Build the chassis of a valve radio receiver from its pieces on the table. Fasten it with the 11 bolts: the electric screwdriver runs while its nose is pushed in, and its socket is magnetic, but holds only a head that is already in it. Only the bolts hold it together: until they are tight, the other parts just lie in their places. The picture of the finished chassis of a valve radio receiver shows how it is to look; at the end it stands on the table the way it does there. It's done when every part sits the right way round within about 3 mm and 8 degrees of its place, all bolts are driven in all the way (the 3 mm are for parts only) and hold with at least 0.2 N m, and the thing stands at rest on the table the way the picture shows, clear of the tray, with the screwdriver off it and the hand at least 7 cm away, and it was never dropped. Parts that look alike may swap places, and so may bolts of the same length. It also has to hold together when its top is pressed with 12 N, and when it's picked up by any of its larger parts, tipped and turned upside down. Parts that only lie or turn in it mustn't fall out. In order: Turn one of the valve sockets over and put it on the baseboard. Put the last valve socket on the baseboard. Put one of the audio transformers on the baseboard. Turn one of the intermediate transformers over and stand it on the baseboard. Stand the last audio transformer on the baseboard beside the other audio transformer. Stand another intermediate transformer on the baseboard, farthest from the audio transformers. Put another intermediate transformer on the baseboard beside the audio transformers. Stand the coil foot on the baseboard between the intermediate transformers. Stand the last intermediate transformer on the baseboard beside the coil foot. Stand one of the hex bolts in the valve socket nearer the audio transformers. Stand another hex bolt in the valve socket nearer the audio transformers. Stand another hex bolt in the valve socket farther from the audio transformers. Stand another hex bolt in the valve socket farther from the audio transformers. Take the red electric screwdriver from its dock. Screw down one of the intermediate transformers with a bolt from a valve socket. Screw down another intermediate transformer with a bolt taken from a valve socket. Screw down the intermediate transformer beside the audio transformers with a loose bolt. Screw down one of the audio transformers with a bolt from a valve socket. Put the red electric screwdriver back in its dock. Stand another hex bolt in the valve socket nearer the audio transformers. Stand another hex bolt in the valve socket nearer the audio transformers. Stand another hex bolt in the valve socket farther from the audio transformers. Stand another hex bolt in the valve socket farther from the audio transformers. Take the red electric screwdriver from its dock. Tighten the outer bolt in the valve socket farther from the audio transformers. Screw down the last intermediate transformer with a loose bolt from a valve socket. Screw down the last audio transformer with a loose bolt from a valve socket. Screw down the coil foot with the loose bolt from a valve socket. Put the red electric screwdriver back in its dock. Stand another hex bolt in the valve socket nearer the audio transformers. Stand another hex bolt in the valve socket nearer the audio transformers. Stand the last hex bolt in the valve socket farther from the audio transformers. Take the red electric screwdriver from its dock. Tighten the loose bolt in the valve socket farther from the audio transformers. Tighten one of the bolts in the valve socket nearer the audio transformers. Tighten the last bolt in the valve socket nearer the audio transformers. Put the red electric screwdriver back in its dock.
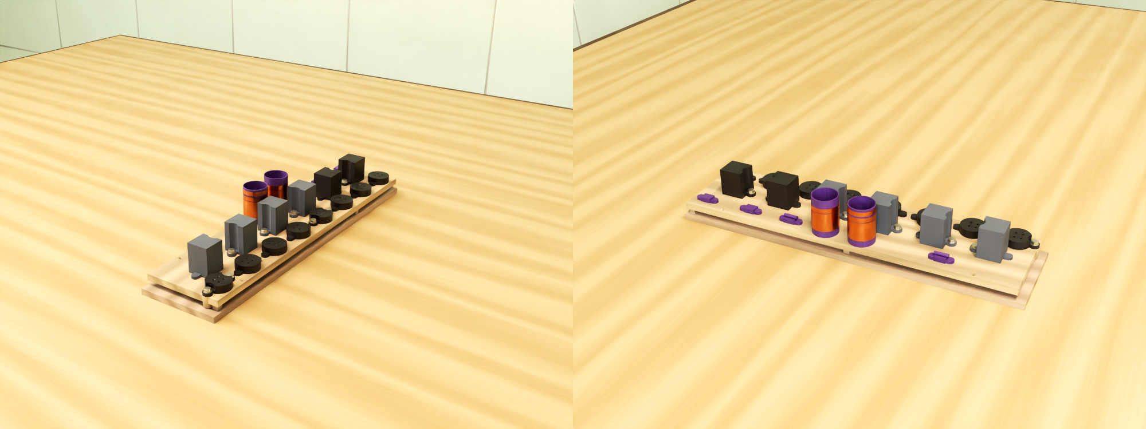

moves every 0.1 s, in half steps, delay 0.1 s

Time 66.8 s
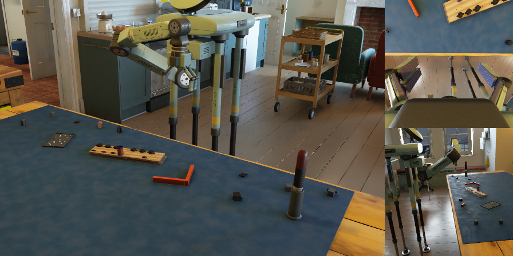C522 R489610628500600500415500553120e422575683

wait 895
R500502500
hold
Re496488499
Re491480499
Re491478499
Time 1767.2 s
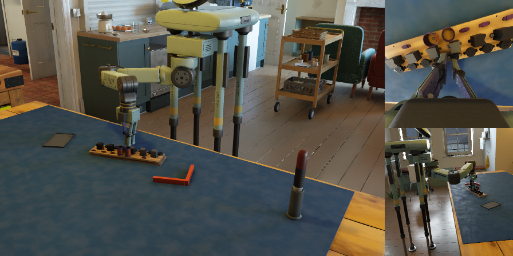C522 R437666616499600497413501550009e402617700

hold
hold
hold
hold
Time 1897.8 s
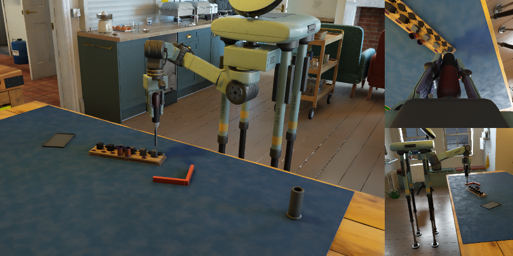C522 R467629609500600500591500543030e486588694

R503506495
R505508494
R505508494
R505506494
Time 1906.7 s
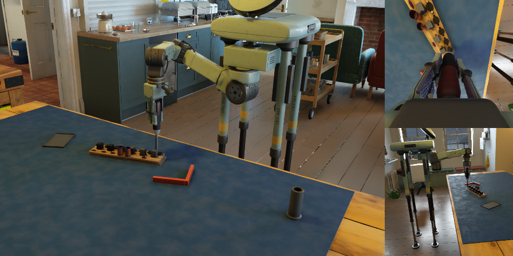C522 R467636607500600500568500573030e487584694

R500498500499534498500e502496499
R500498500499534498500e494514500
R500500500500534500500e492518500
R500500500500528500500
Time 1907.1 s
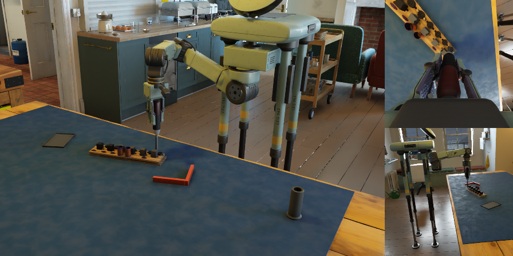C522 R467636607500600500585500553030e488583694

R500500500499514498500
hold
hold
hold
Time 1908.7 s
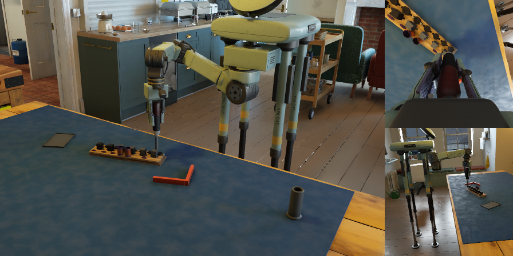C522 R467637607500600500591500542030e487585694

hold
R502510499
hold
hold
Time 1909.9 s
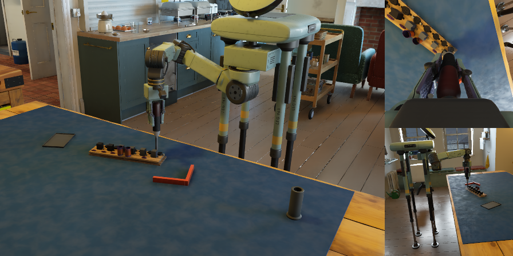C522 R467637607500600500591500542030e487585694

R502512499
hold
R500514500
hold
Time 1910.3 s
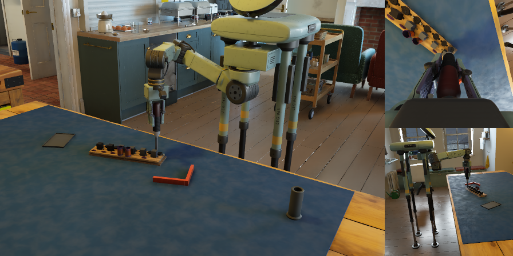C522 R468638607499600500591500542030e487585694

hold
hold
R500514500
hold
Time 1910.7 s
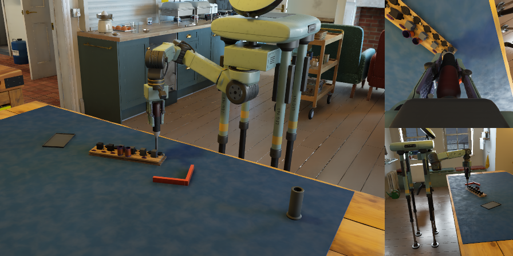C522 R467638607500600500591500542030e487585694

hold
hold
hold
R499514498
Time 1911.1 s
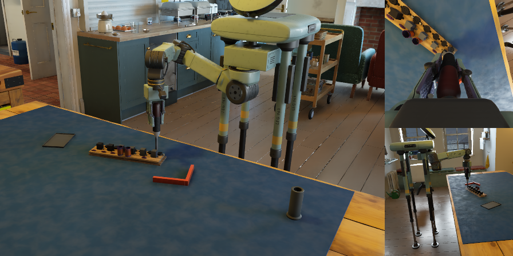C522 R467638607500600500591500542030e487585694

hold
hold
hold
R502514499
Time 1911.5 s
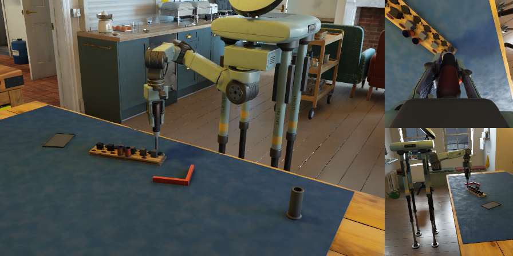C522 R467638606500600500590500543030e487585694

hold
hold
hold
hold
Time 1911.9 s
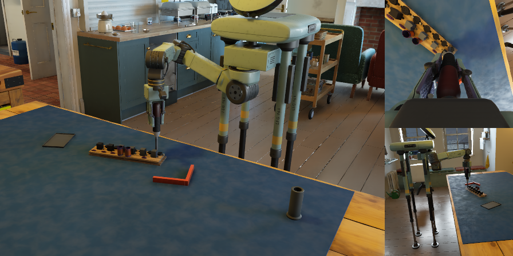C522 R467638606499600500591500542030e487585694

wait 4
R500508500
R498500501
R492498502498500492500
R485500507496500487500
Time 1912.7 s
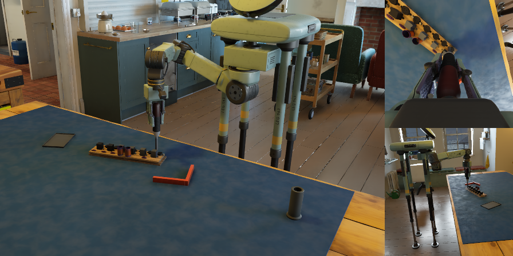C522 R467637606500600500591500542030e487585694

R477504507494500481500
R473504508495500476500
R473504508495500476500
R473506508495500476500
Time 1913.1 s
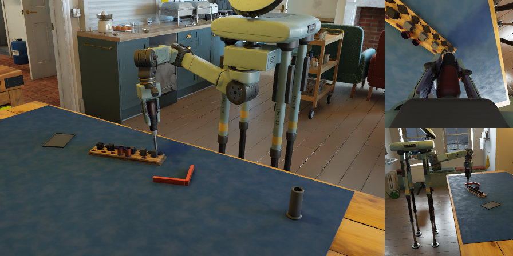C522 R463637608513599496590490543030e485589694

R473506508495500476500
R473508508495500476500
R473510508495500476500e490512488
R475508508494500479500e494494487
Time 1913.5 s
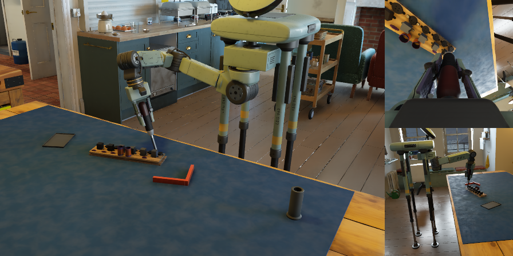C522 R456638610529595492587477543030e482595692

R483500505496500489500
R492490500
R496490499
R498494501
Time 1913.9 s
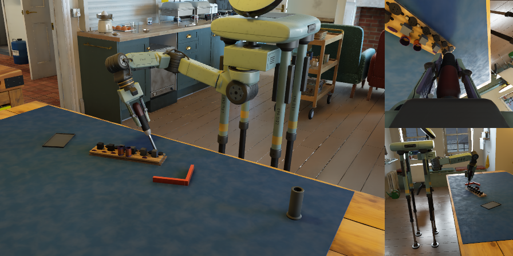C522 R453639611539592490584469544030e481595690

hold
hold
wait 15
R502496499501500502500
R510490499502500508500
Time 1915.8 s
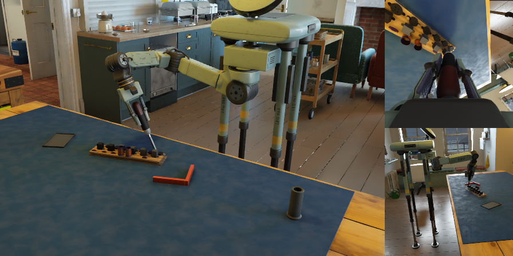C522 R452638611538592490584470544030e481594690

R518482497505500517500
R527470492508500527500
R534458489507500531500
R527444492506500527500
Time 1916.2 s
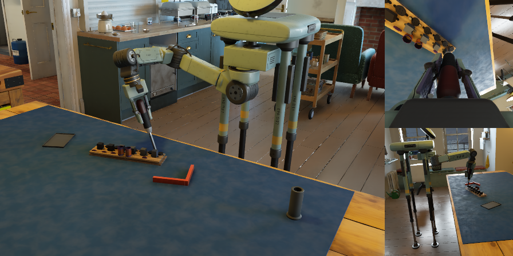C522 R456635610526596494588479543030e484588692

R506440498506500521500e516462497
R459460515504498513500
R418482525502496512500
R405494531504496511500
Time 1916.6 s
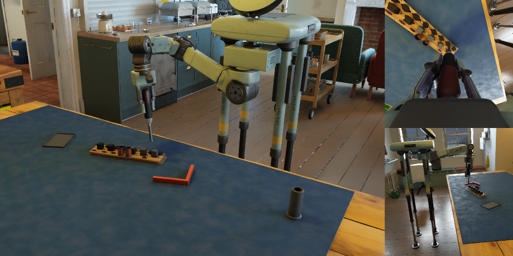C522 R456624610509600498590493543030e487580692

R415500530504496511500
R436512522503496510500
R458524513500498508500
R479530506
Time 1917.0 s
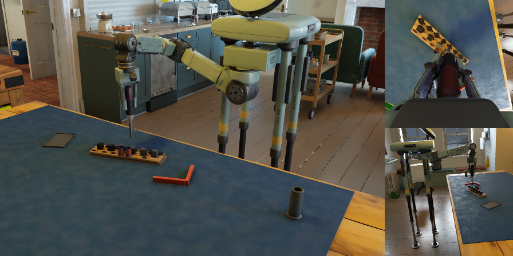C522 R438625616502600500589498546030e485582690

R495528504
R501514502
hold
R500498500
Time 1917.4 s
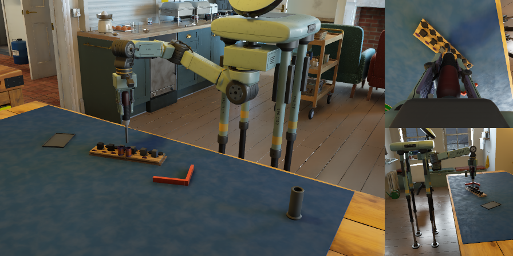C522 R435630617500600500589500546030e485585691

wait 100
R502500499
R503504497
R503506495
R505506494
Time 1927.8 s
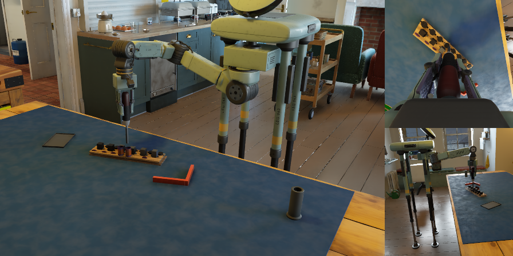C522 R436631616500600500589500546030e485585691

R505508494
R503508497
R501508498
R502508499
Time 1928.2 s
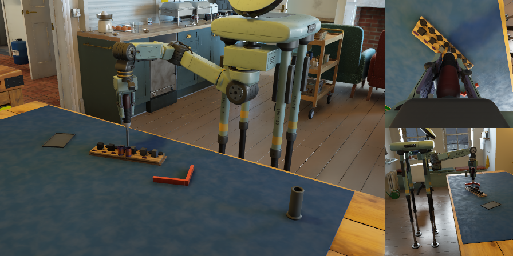C522 R436633615500600500589500546030e484586691

R502506499
R500504500
R500502500
R502502499
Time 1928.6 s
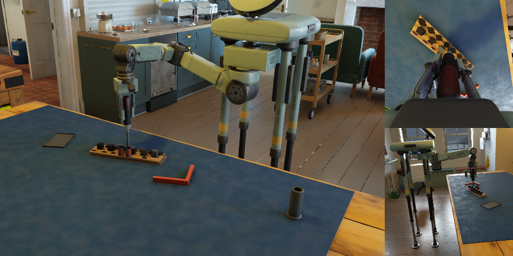C522 R437635615500600500589500546030e484587691

R502502499
R500502500500496500500
R500502500500484500500
R501500502500472500500
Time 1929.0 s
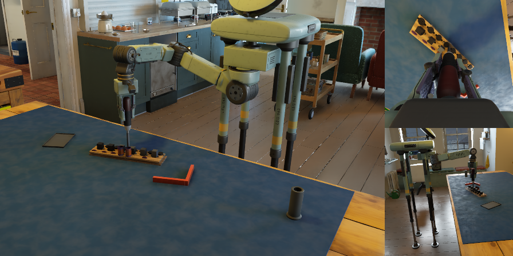C522 R437635615500600500588500548030e484587691

R500500500500466500500
R500500500500464500500
R500502500500464500500
R500502500500466500500
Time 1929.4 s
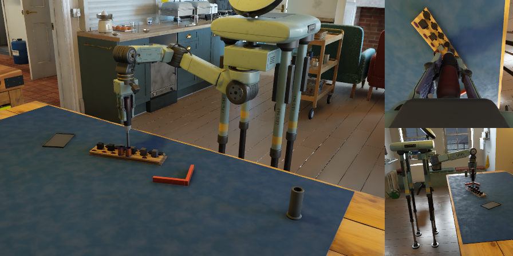C522 R437635615500600500575500566030e483589691

R500502500500466500500
R500502500500466500500
R500502500500466500500
R500502500500466500500
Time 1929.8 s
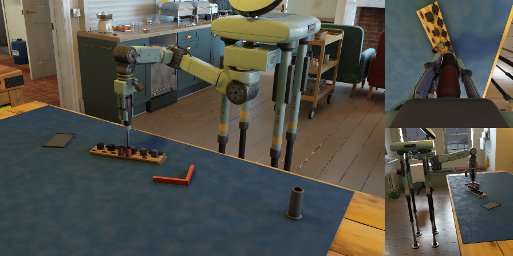C522 R437635615499600500552500585030e483591692

R500502500500466500500
R500502500502468499500
R501502498502466499500
R502502499500466500500
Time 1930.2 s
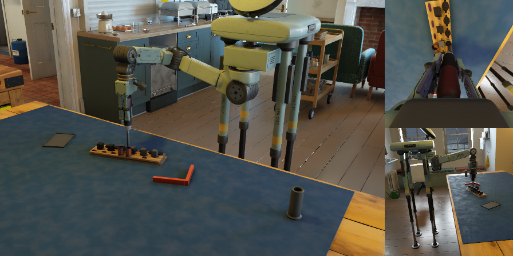C522 R437635615500600500532500595030e482593691

R500502500500466500500
R500502500500466500500
R499498498500466500500e499500498
R500498500500466500500e504484501
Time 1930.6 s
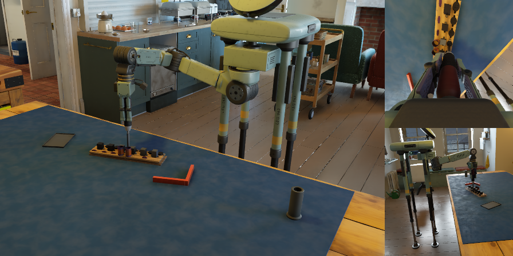C522 R437636615499600500506500600030e482594691

R500498500500466500500e507476502
R500498500500470500500
R500498500500482500500
hold
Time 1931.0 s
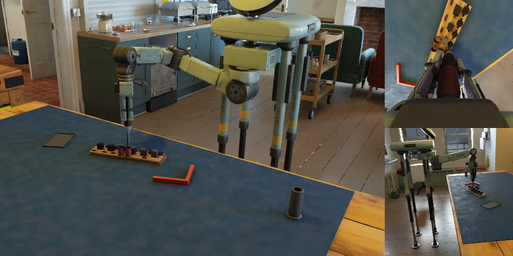C522 R437636615500600500481500598030e482591691

hold
hold
hold
hold
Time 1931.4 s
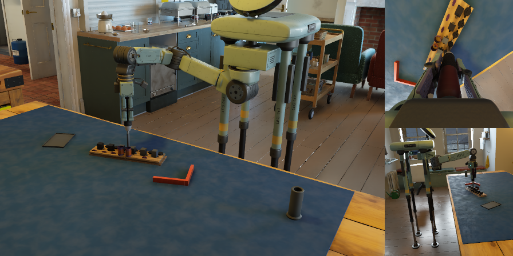C522 R437636615500600500479500598030e482592691

R500500500
R500504500
R500508500
R498514501
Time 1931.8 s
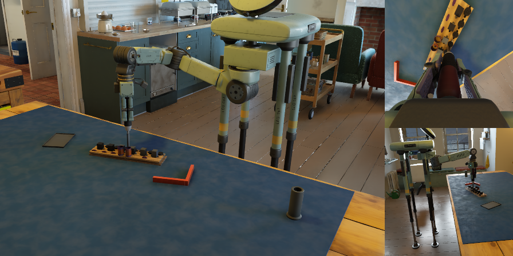C522 R437636615499600500479500598030e482592691

R498514501
hold
R500510500
hold
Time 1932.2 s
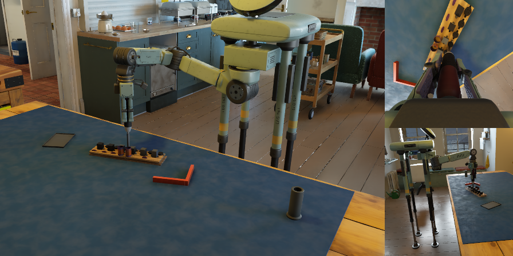C522 R437637615500600500479500598030e482592691

R500510500
hold
R498512501
hold
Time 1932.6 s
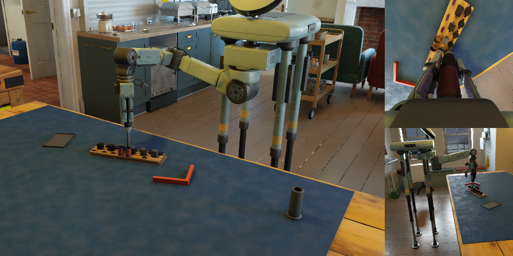C522 R437637615499600500479500598030e482592692

R498512501
R500514500
hold
hold
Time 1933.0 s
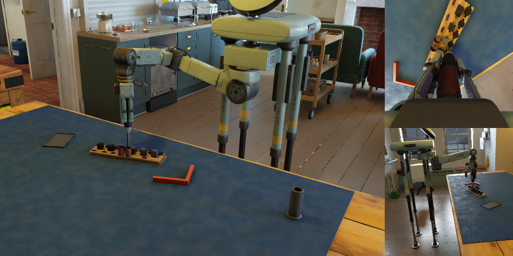C522 R437637615500600500479500598030e482593692

R498516501
hold
hold
hold
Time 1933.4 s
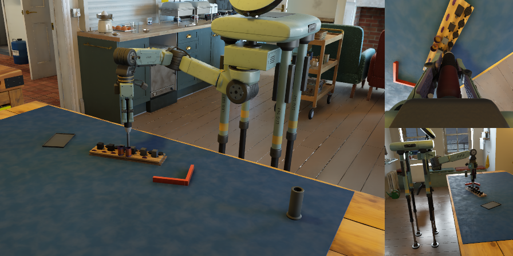C522 R437637615500600500479500598030e482593692

hold
R498516501
hold
hold
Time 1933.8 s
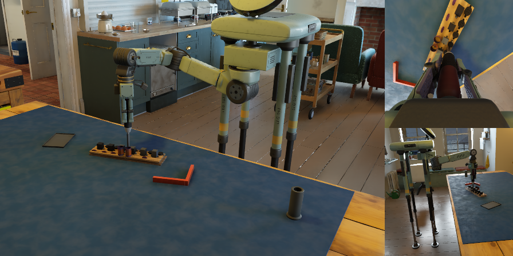C522 R437638615500600500479500598030e482593692

R498516499
hold
R498516501
hold
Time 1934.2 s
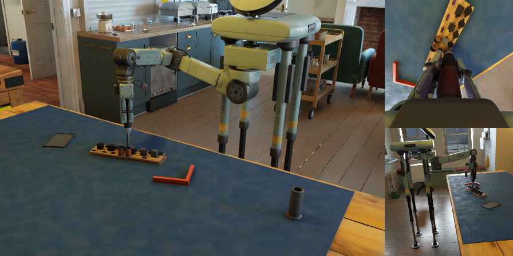C522 R437638615500600500479500598030e482593691

R500516500
R500518500
hold
R500518500
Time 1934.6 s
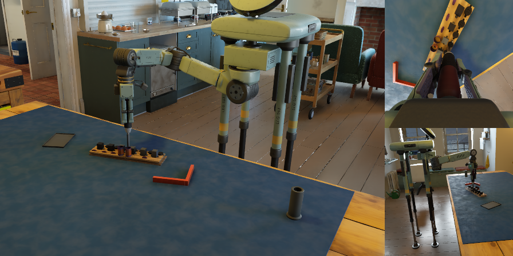C522 R437638615500600500479500598030e482593692

hold
hold
hold
hold
